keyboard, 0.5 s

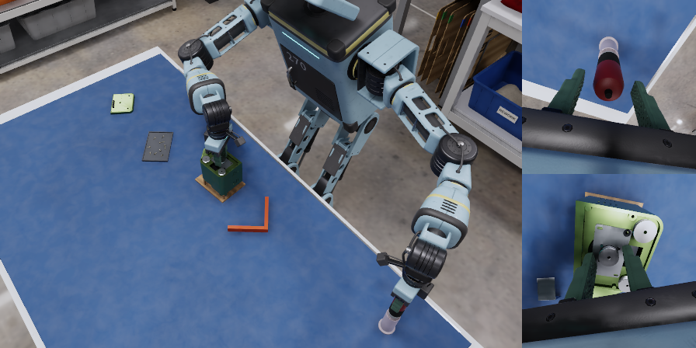R -124 1185 1015, 1 100 0, -36 0 -93, 34. L 371 1133 505, 0 100 0, 66 0 75, 60. Base. Camera 1329, 1 78 63, 100 -1 0

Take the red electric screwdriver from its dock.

L> f39 x10
